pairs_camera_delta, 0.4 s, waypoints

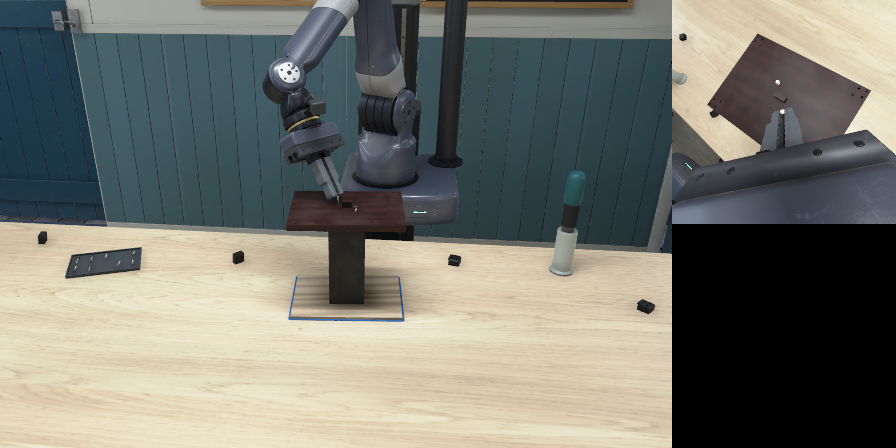R -5 -61 1142, 41 91 -5, -70 28 -65, 6. Base. Camera 649, -1 -90 -43

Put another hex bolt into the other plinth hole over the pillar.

position x=+0 y=+3 z=+2 rotation rx=+0.2 ry=+0.0 rz=+0.0 grip=-6 | base forward=+0 left=+0 turn_left=+0.0
